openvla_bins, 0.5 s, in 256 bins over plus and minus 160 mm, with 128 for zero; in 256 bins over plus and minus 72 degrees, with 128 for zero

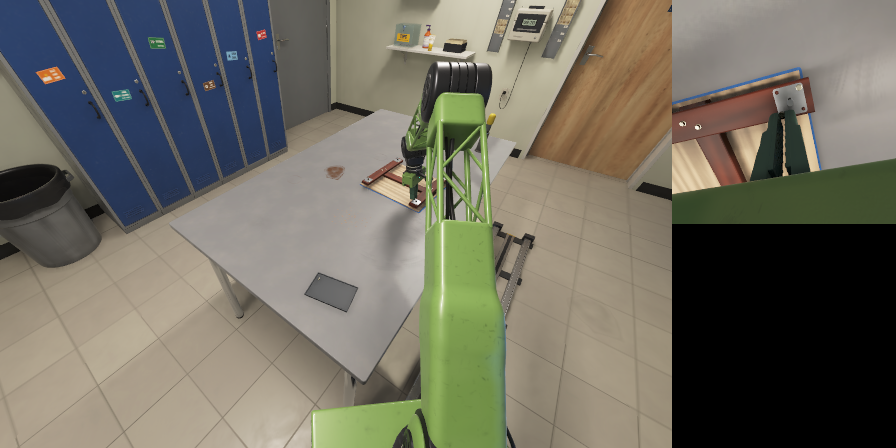R 344 -108 1193, 15 82 56, -68 50 -55, 6. Base. Head -5 42. Camera 748, 0 -74 -67

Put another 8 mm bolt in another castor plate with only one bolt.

127 130 131 128 128 128 0 128 128 128 128 128
